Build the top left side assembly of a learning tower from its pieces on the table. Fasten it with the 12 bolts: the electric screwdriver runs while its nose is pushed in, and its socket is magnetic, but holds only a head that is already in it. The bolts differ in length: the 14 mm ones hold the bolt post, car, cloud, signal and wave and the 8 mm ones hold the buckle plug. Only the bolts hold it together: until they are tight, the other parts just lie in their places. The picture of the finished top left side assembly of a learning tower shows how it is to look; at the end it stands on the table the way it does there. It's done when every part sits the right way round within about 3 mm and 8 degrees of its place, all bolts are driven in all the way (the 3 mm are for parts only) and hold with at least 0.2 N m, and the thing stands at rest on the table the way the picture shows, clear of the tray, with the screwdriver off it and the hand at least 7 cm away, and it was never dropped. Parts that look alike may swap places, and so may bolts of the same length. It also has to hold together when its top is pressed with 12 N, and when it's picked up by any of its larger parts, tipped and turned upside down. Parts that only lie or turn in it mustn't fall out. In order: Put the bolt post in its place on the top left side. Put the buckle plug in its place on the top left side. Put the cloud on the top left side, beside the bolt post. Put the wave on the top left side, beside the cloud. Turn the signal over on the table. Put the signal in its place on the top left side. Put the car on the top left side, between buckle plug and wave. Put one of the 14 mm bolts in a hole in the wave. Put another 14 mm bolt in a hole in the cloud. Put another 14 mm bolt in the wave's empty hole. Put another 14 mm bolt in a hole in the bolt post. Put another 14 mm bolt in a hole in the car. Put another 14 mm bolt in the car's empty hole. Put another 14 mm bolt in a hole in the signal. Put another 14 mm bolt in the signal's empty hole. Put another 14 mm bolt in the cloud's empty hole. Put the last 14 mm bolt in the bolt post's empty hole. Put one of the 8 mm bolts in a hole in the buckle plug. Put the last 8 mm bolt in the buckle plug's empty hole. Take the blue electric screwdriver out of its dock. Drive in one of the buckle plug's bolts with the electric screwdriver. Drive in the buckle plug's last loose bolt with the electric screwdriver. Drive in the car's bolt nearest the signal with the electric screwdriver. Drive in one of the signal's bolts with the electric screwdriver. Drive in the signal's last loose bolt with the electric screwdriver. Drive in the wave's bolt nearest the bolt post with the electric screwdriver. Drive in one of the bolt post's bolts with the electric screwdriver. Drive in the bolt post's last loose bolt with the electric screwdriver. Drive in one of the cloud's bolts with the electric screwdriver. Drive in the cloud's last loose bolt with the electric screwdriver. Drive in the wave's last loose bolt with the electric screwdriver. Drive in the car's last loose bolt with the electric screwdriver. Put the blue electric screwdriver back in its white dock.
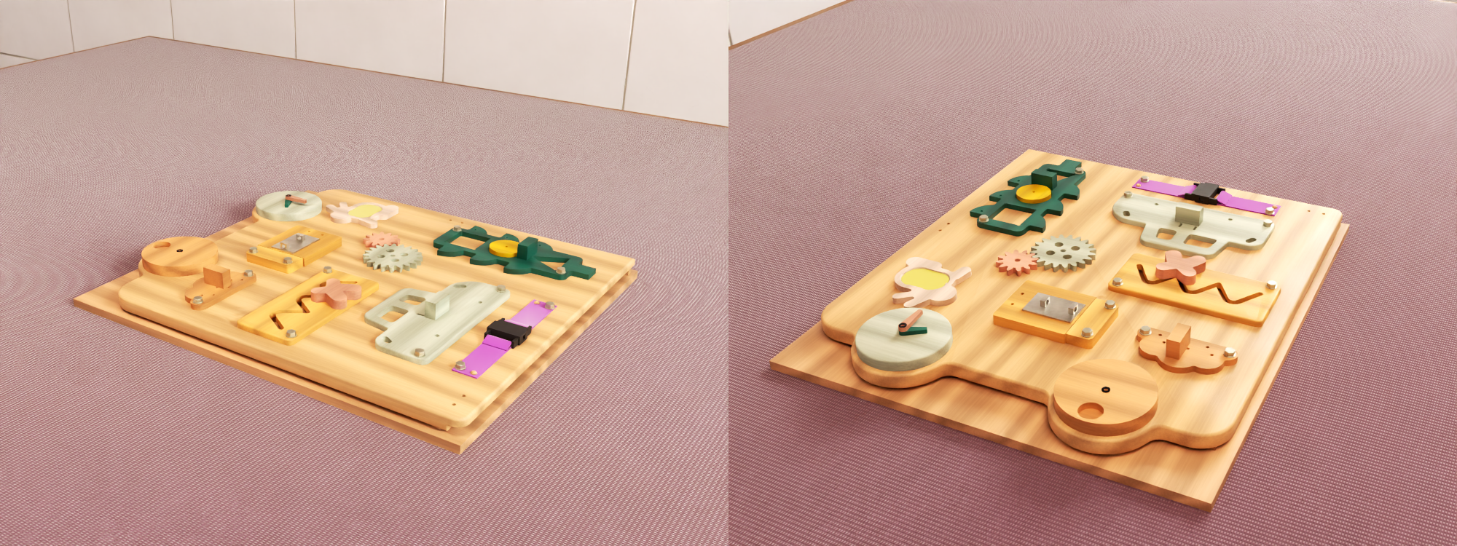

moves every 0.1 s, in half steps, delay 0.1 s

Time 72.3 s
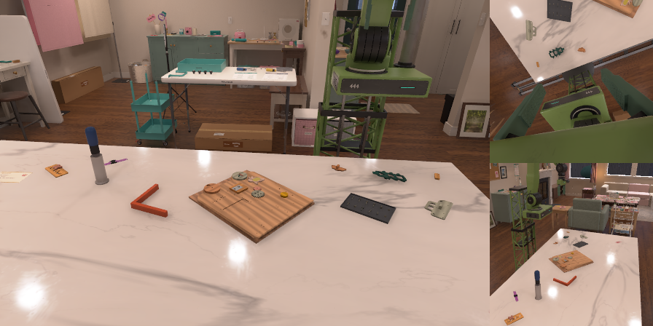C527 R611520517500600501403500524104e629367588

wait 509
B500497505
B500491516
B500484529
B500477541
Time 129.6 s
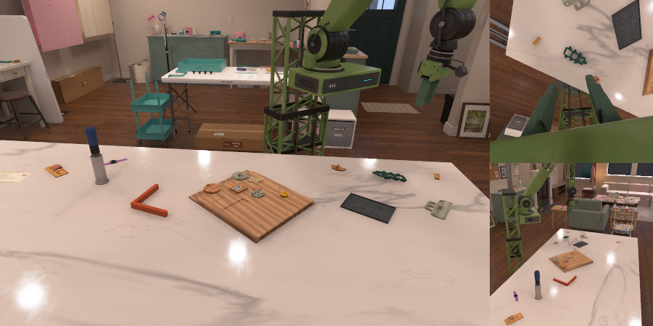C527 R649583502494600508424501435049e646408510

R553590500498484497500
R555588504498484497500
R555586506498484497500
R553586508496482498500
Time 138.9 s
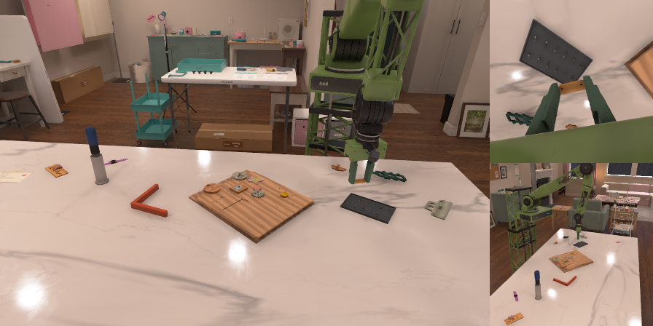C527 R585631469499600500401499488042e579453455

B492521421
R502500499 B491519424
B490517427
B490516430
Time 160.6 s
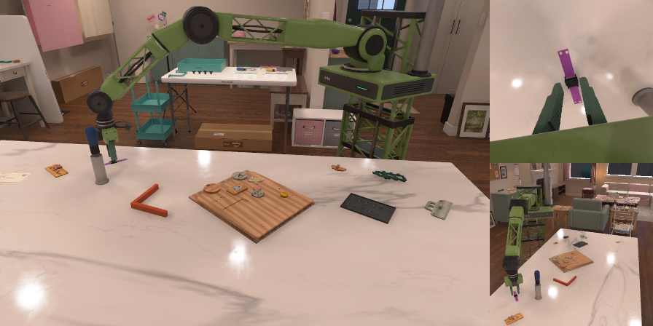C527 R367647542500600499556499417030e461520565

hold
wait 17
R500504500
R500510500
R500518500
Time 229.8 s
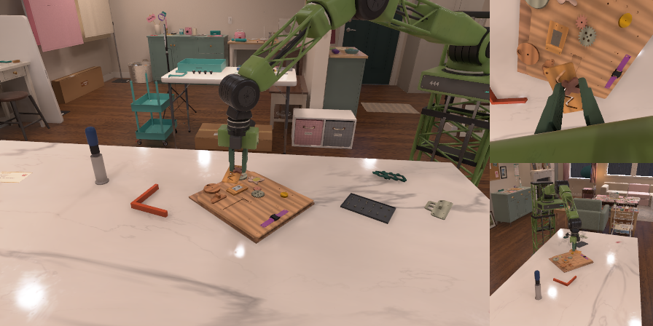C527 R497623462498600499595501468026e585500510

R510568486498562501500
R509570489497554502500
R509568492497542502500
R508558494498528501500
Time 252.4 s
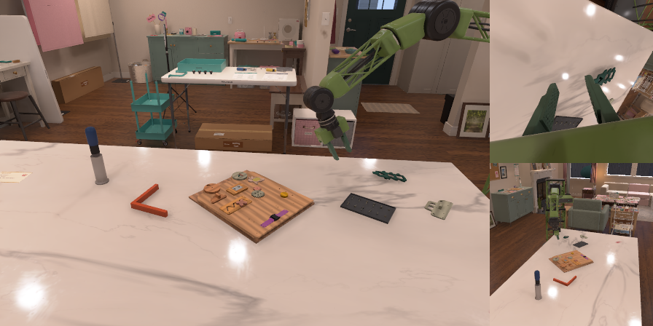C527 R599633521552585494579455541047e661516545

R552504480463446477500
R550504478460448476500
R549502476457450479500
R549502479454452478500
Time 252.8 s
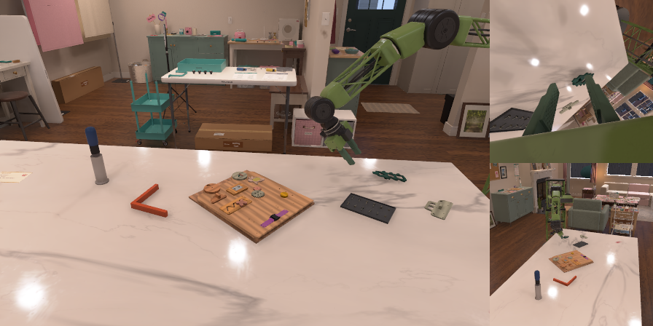C527 R610634516567574494548464580047e661522542

R549504476453454476500
R546510479456458477500
R538516482461466481500
R527524487467476483500
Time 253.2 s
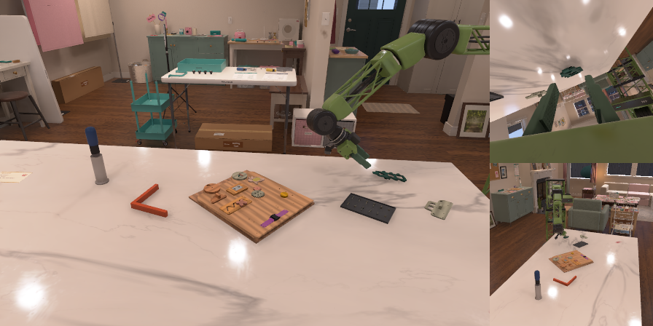C527 R620636512580560494515489598047e661532539

R519520489478484488500
R513516494488492493500
hold
hold
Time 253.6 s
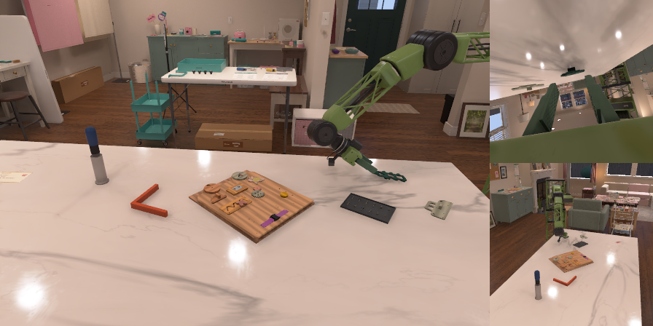C527 R623639510583555494507500600047e661538538

R500500500500500500500
hold
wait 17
R503502501
R508506502498500501500
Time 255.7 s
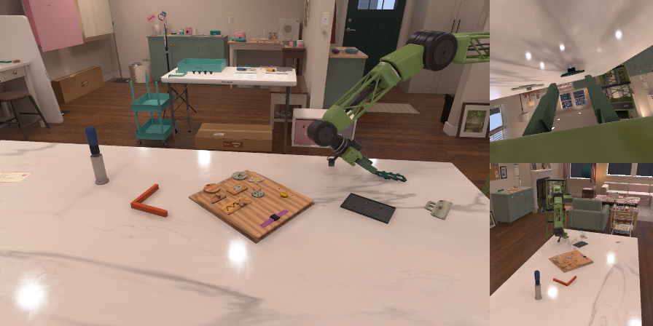C527 R623640510584555494507500600047e661538538

R513510501
R514510500
R515512497
R517510496
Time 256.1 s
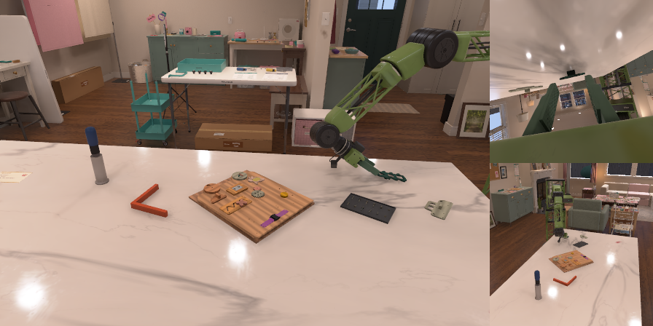C527 R626642510583555494507500600047e661536537

R518510498
R516508499
R517510500
R516512499
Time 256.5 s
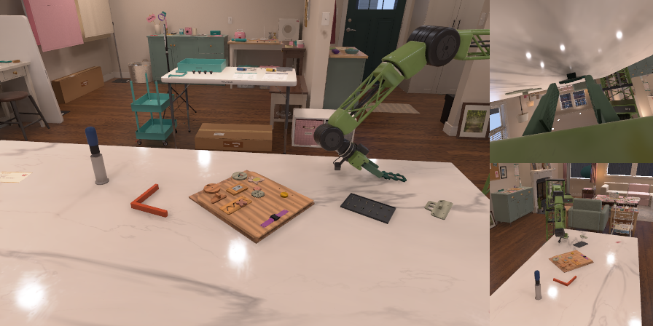C527 R630644510583555494507500600047e662533537

R513512498
R512510499
hold
R503502501
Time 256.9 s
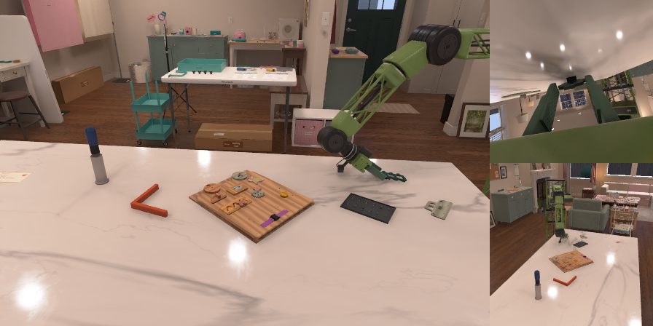C527 R632646510583555494507500600047e662533536

hold
R500500500500500500487
hold
hold
hold
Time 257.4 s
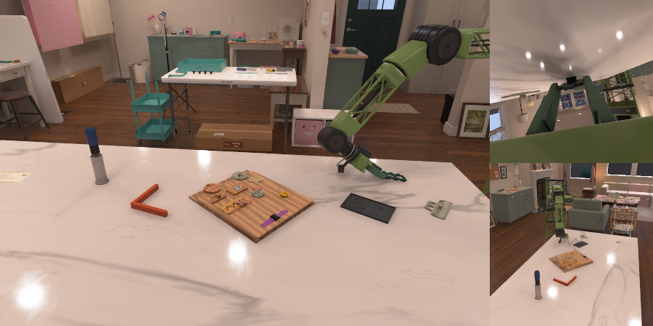C527 R632646510583555494507500600037e662533536

hold
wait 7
R500488500501500502500
R499474498501502504500
R499468498503508515500
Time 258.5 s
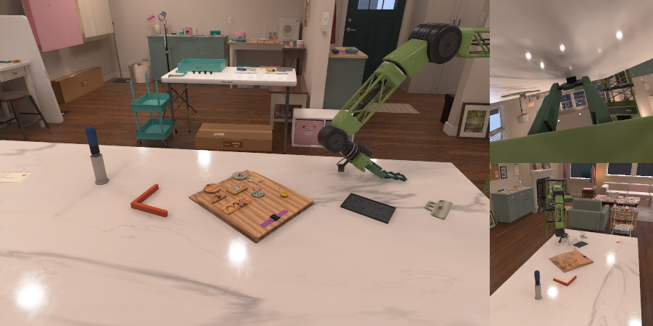C527 R632644509582556494508500600038e662529536

R497472499502514525500
R498474501504518531500
R497480502505518533500
R497482499507516532500
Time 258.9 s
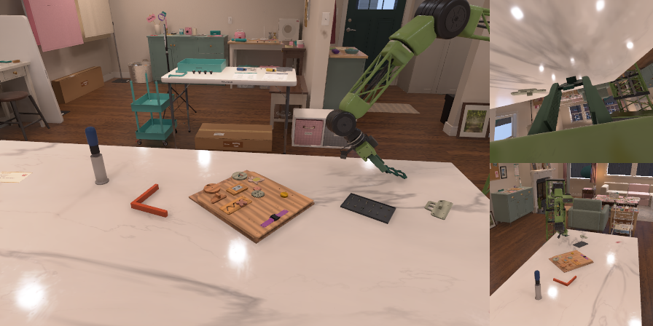C527 R632638510568572486520500598038e664507538

R498480501507518532500
R498478501508518530500
R498478504510518532500
R497482502511516531500
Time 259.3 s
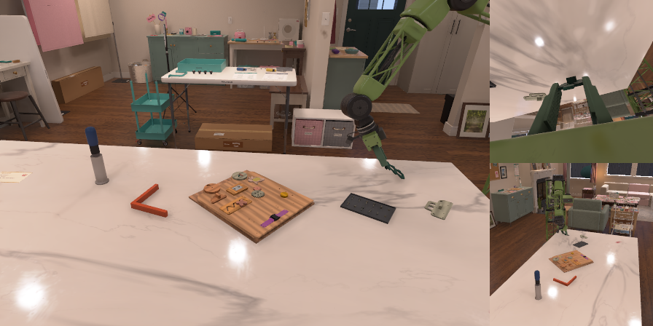C527 R632634510547587484533500594038e670487539

R498482504512516528500
R499484506512518528500
R500486507513518530500
R500486507516516530500
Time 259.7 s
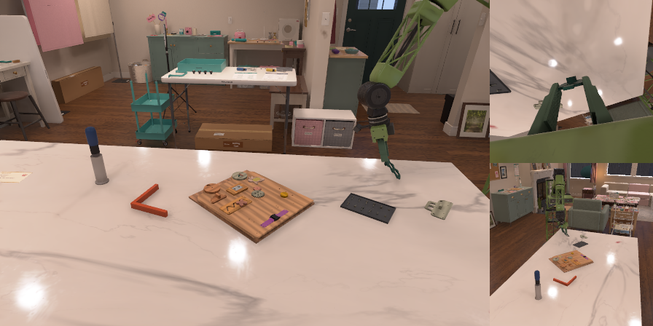C527 R632631511525596487545500589038e676472537

R499488506516516528500
R500488507518518527500
R499490510518518527500
R500492507516514523500
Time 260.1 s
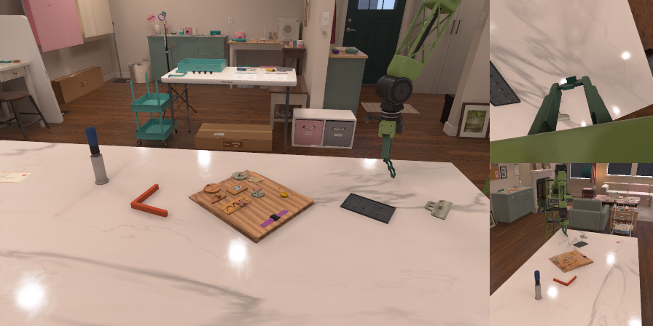C527 R631628513503600498556500583038e682463532

R502494506515512519500
R502496506514512517500
R502496506513512515500
R501496504513512515500
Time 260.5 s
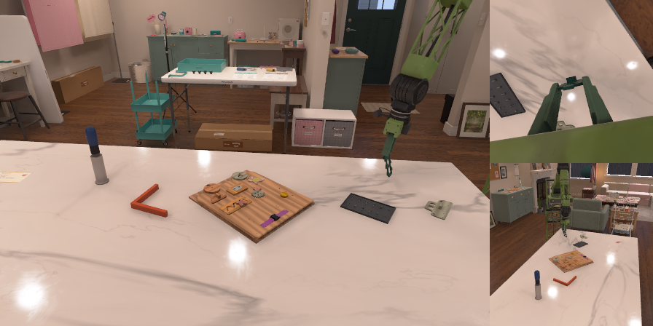C527 R632627514491599508564500577038e685460527

R502496506513510515500
R502498506514510514500
R499500506514512514500
R499500506516512516500
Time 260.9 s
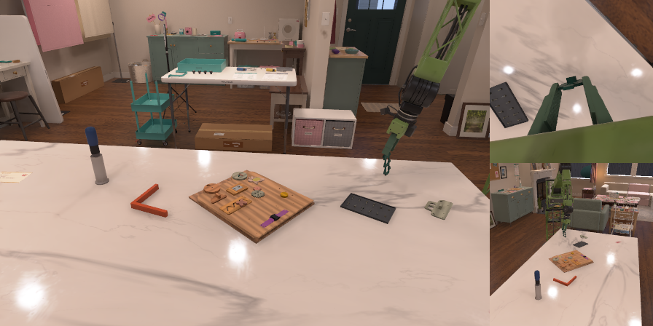C527 R632627515481596519570500572038e687460522

R500500507519514518500
R499498506522516519500
R497500507523518520500
R499500510524518522500
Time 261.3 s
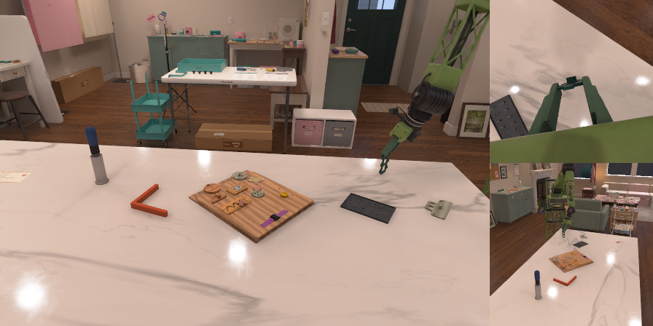C527 R632627517472589536578499563038e689463513

R500502507526518521500
R499504506528518520500
R500506507528518517500
R503508508528518517500
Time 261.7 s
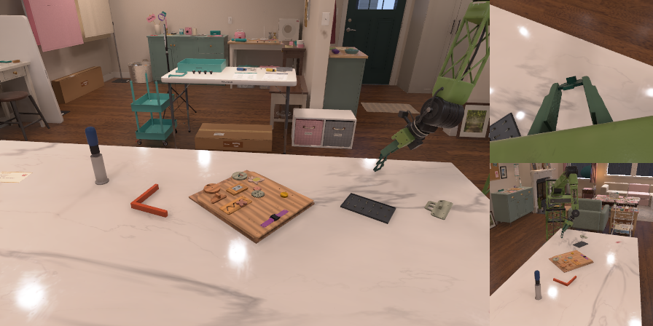C527 R632627518466575556585500552038e690472503

R501506504526516514500
R502506503521512510500
R501504502514508507500
hold
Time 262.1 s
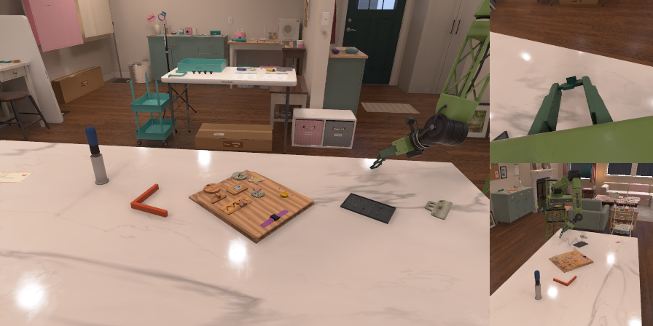C527 R632629519466563570590500544038e690481497

hold
hold
hold
hold
hold
